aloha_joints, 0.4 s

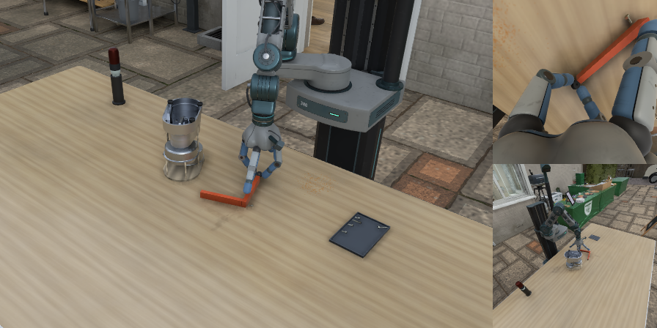R joints 59 -86 34 118 0 26 99, 460 20 29, 4 2 -100, 32 -95 0, 14, tips 0 -16 157, 121 0 141, 0 18 157, -122 0 140. Torso joints 576. Base. Camera 1530 742 888, -68 -49 -54, -60 80 3
[1.025, -1.503, 0.590, 2.058, 0.000, 0.453, 1.721, 0.09, 0.000, -0.016, 0.157, 0.121, 0.000, 0.141, 0.000, 0.018, 0.157, -0.122, 0.000, 0.140, 0.576, 0.000, 0.000, 0.000]

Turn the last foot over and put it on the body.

[1.020, -1.498, 0.583, 2.052, 0.000, 0.467, 1.720, 0.07, 0.000, -0.015, 0.157, 0.121, 0.000, 0.140, 0.000, 0.016, 0.157, -0.122, 0.000, 0.141, 0.575, 0.000, 0.000, 0.000]
